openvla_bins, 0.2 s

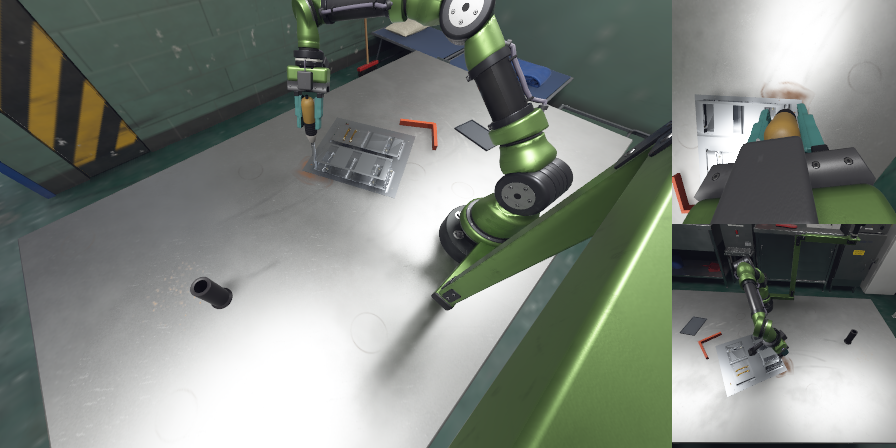R -71 -268 595, -6 82 57, -99 -13 9, 37. Camera 531, 0 -52 -85

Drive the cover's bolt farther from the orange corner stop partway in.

129 129 131 128 129 129 75
